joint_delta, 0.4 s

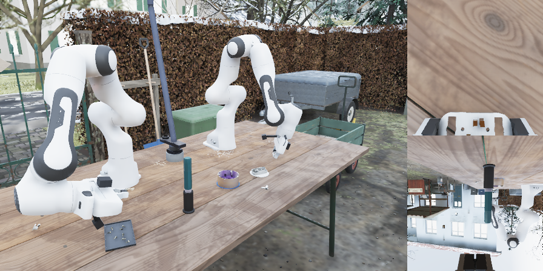R joints -52 28 4 117 49 98 -153, 466 -571 941, 18 96 -23, -98 18 -1, 2. L joints 25 15 -27 150 31 36 7, 421 375 811, -25 -19 -95, -61 80 0, 72. Camera 1232 -954 1387, -69 66 -30, 69 72 0

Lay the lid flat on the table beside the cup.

R500500500500500500500498 L540477578524599524577490
